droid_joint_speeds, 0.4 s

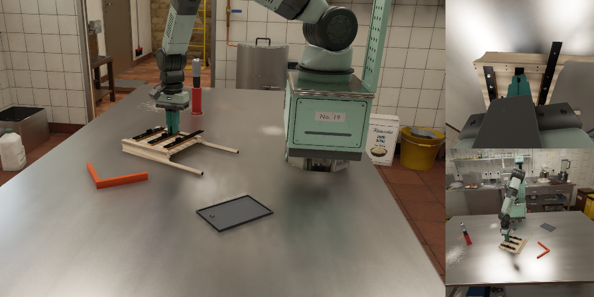R joints -19 58 -29 108 58 30 51, 453 -57 49, 0 0 -100, -98 22 0, 5. Camera 167 1158 469, 9 -93 -36, -99 -11 3

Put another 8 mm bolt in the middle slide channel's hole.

[-0.09, 0.05, -0.13, -0.01, 0.16, 0.07, 0.63, 0.94]
